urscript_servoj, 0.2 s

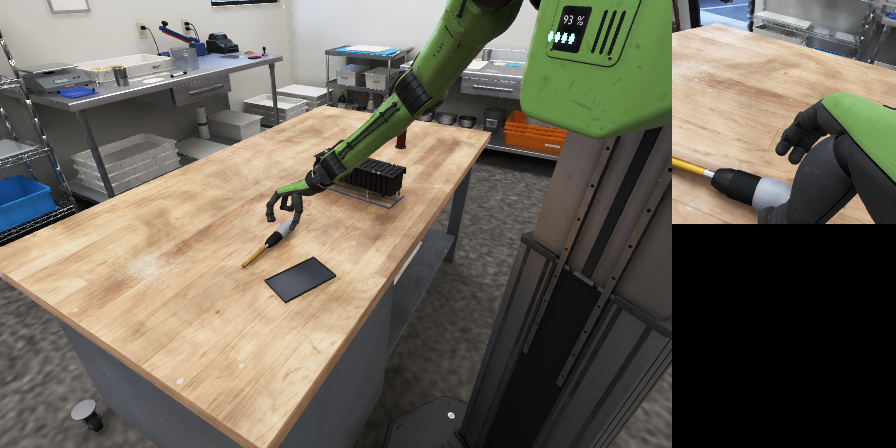R joints -24 47 53 8 95, 287 -602 51, 38 16 -91, 60 -80 11, 52, tips 15 13 124, 24 81 125, 6 81 125, -10 40 66. Torso joints 857. Base. Camera 509 264 606, -34 -77 -54, -91 41 0
servoj([-0.4220, 0.8182, 0.9282, 0.1389, 1.6503])
rq_move(116)
set_thumb([0.015, 0.013, 0.124])
set_index([0.024, 0.081, 0.125])
set_middle([0.006, 0.081, 0.125])
set_ring([-0.010, 0.040, 0.066])
set_torso([0.857])
set_base([0.000, 0.000, 0.0000])

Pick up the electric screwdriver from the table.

servoj([-0.3434, 0.7640, 0.8118, 0.1985, 1.5767])
set_middle([0.006, 0.081, 0.126])
